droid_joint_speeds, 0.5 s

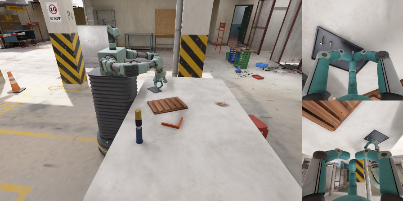R joints 99 46 -97 112 -96 62 95, 501 -93 197, 17 54 -82, -69 66 29, 13, tips 0 -15 133, 13 7 132, -12 7 132. L joints 80 35 -97 114 -133 98 62, 429 135 18, 0 0 -100, 98 19 0, 1, tips 0 9 131, 8 -4 131, -7 -4 131. Torso joints 300. Base. Camera 585 -1430 702, -13 88 -47, 99 14 0

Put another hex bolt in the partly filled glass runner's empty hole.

[0.00, 0.00, 0.00, 0.00, 0.00, 0.00, 0.00, 0.91, 0.000, 0.000, 0.000, 0.000, 0.000, 0.000, 0.000, 0.000, 0.000, -0.01, -0.11, 0.07, -0.59, 0.11, -0.03, -0.10, 1.00, 0.000, 0.000, 0.000, 0.000, 0.000, 0.000, 0.000, 0.000, 0.000, 0.000, 0.000, 0.000, 0.000]
